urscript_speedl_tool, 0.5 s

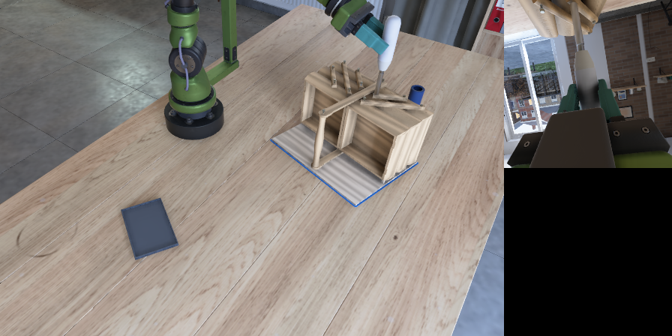R 303 463 892, 74 43 -53, 58 0 81, 33. Camera 1533, 0 69 72, 100 -1 0

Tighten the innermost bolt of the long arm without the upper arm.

speedl(in_tool([-0.018, 0.001, -0.009, 0.00, 0.00, 0.00]), a=5)
rq_move(255)
